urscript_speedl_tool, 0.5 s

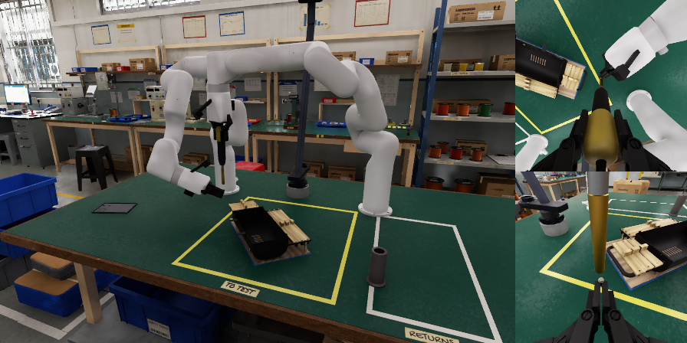R -165 444 1141, 90 42 -6, -7 1 -100, 2. L -139 214 1139, -1 100 0, -66 -1 75, 35. Camera 530, -1 30 95, 100 2 0

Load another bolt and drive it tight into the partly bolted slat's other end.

speedl(in_tool([0.000, 0.000, 0.000, 0.00, 0.00, 0.00]), a=5) # right
rq_move(255) # right
speedl(in_tool([0.001, -0.004, 0.033, 0.00, 0.00, 0.00]), a=5) # left
rq_move(255) # left
